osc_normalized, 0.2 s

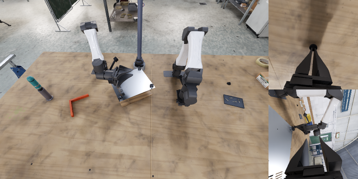R 271 -33 206, 9 100 0, 1 0 100, 38. L 325 281 37, 1 -1 -100, 4 100 -1, 7. Camera 806 51 719, -62 -8 -78, -8 100 -4

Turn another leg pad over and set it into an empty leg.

[0.000, 0.000, 0.000, 0.000, 0.000, 0.000, -0.02, 0.008, -0.035, 0.110, -0.078, -0.082, 0.052, 0.93]
